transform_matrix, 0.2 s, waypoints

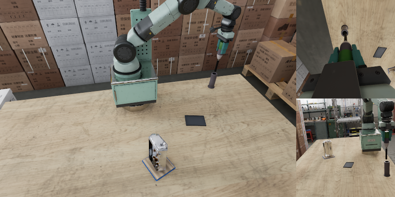R -54 563 286, 1 -1 -100, 100 10 1, 35. Camera 904 -67 800, -75 13 -65, 18 98 -1
matrix: -0.099 0.995 0.006 -0.054 0.995 0.099 -0.007 0.563 -0.007 0.006 -1.000 0.286; gripper: 0.035

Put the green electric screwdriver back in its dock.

matrix: -0.135 0.991 -0.001 -0.058 0.991 0.135 -0.006 0.560 -0.006 -0.002 -1.000 0.240; gripper: 0.025
